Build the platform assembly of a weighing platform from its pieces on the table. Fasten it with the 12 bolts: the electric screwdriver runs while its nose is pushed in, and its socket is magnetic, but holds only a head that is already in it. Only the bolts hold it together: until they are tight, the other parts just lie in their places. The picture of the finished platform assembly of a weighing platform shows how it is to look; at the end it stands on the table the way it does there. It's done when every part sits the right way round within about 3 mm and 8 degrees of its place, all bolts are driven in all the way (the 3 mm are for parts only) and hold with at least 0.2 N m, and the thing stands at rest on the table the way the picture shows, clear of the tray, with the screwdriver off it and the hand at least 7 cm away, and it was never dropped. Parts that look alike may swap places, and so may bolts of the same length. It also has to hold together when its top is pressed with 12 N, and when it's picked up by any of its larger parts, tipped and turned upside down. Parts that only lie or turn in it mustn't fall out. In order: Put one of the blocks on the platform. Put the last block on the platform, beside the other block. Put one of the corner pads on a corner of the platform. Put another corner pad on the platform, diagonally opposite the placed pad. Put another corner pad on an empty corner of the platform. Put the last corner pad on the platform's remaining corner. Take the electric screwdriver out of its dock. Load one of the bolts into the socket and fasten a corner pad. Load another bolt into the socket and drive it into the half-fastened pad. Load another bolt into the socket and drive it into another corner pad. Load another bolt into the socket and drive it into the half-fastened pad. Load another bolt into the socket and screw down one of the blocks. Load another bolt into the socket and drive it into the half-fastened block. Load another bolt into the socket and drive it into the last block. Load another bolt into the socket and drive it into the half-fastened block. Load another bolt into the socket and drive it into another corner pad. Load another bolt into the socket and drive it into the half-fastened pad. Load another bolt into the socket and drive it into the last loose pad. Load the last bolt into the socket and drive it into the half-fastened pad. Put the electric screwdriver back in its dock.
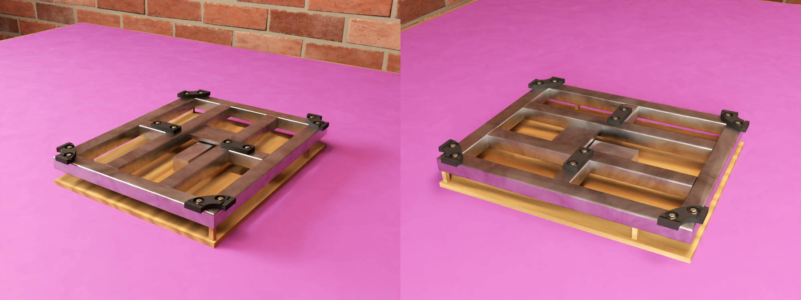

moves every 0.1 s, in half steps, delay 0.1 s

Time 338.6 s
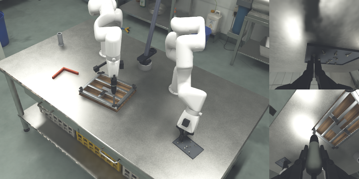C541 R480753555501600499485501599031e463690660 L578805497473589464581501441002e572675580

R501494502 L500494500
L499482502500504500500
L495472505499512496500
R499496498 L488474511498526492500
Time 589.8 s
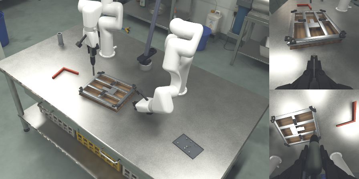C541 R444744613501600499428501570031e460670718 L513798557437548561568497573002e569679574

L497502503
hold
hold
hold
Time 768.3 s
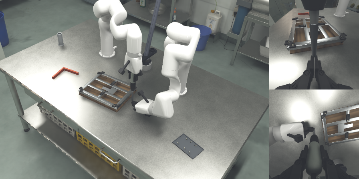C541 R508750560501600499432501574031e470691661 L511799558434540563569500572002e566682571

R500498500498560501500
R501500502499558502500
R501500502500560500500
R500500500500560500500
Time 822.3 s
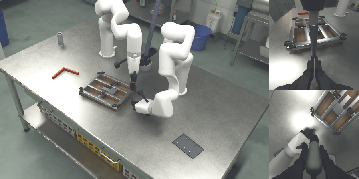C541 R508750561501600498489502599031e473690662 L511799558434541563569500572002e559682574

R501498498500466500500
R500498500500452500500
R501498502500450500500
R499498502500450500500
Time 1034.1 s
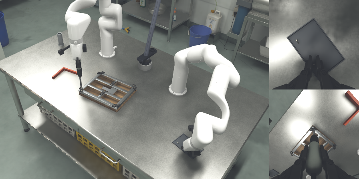C541 R425753593500600499485501599031e454671694 L586805479495591542600501510011e613707548

hold
hold
hold
hold
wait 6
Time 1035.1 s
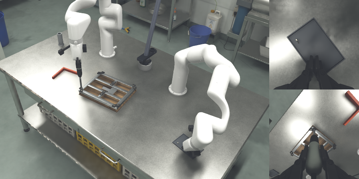C541 R425753593500600499485501599031e454671694 L586805479495591542600501510006e613708547

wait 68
L499506502
R501498502 L499502502
R502494501 L499496502
L497484505
L492470508
R499498498 L481464523e495464522
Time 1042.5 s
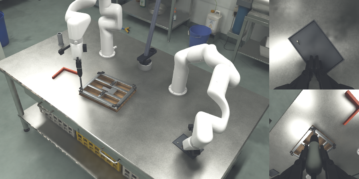C541 R425752593500600499485501599031e454671695 L586803479495591542600501510006e613707548

R500502500 L468468545
R500502500 L460476562
R500502500 L455484574e497450542
R500504500 L448496578
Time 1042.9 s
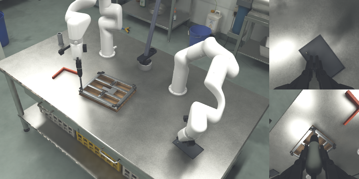C541 R425753593500600499485501599031e454671695 L578797490496591542600500510006e613698554

L446506580
L450522577e491472529
L454528570
L465530555501500502500
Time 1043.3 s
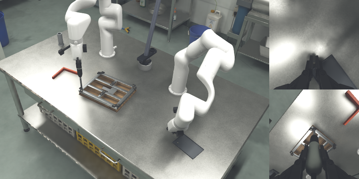C541 R425753593500600499485501599031e454671694 L567800507496591542600500509006e611690562

L477526537
L485520521
L492514508
L500510500
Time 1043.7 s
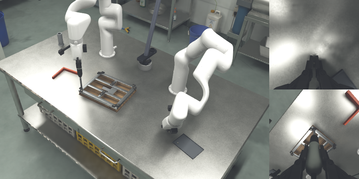C541 R425753593500600499485501599031e454671694 L562805514495590542600501509006e611689563

L500508500e495500497
hold
L501502498500500500506
hold
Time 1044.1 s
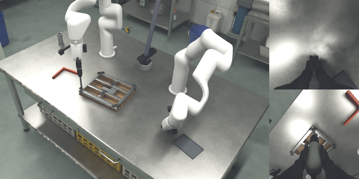C541 R425753593500600499485501599031e454671694 L562806514495590542600501509006e610689562

hold
hold
hold
hold
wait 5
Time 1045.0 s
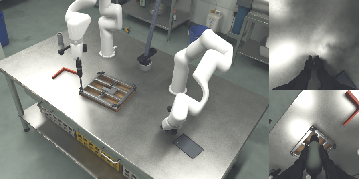C541 R425753593500600499485501599031e454671694 L562806514495590543600501509012e611689562

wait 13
R500502500
R499498502 L502500499
R499494502 L502496499
L501488498496500499500
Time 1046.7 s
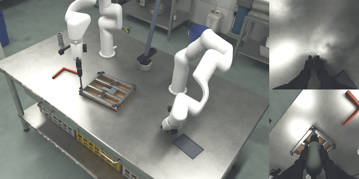C541 R425753593500600499485501599031e454671695 L562806514495590543600501510012e611689562

L498480492487500499496
R498498499 L499478482475500498500
R498502501 L503480472462500497500
R498504501 L505482464450500497500
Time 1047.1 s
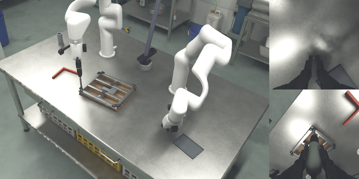C541 R425752593500600499485501599031e454671695 L562802511496595529600501509007e609685567

R500504500 L506488461443500494500e448452569
L504494462445500494500
L502496468454500498500
L505498480469500500500
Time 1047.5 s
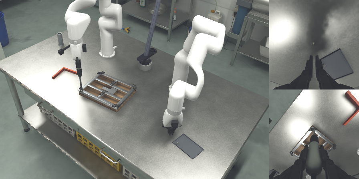C541 R425753593500600499485501599031e454671695 L563799503501600491600500509007e600676580

L499498490482500501500
L499500496
hold
hold
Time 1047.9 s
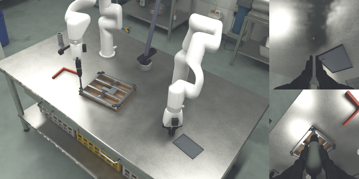C541 R425753593500600499485501599031e454671695 L563799501500598480600501509007e596674583

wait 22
L501500502
R501498502 L500504508
R502496501 L498508517
R502494499 L495514530
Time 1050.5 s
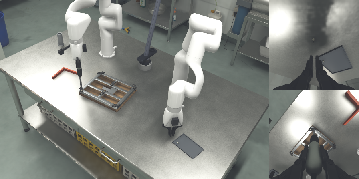C541 R425753593500600499485501599031e454671695 L563800502500598480600501509007e596674583

L495518534
R499498498 L495522528
R499502498 L499518513
R500504500 L498514507500500500500
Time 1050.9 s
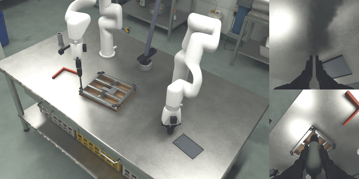C541 R425752593500600499485501599031e454671695 L563804508500598480600501509007e594673584

R500504500 L499512502
L500510500
L500508500
L498504499
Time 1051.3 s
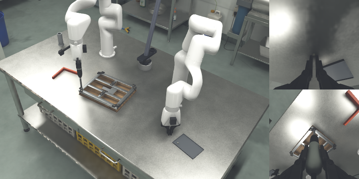C541 R425753593500600499485501599031e454671695 L563806509501598480600501509007e596674581

L499504498
hold
hold
hold
hold
